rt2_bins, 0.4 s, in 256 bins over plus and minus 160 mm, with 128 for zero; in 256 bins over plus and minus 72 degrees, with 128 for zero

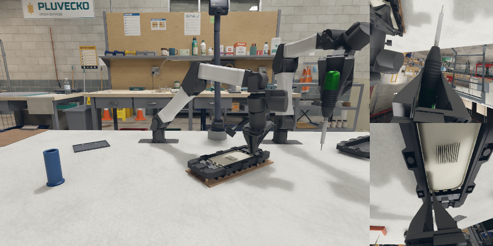R 334 82 53, -17 19 -97, -75 -67 0, 6. L 405 274 253, 60 -56 -57, 69 73 0, 35. Camera 1019 -143 312, -97 -3 -22, -3 100 0

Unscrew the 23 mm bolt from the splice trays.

0 128 128 128 128 128 147 255 128 128 128 128 128 128 170
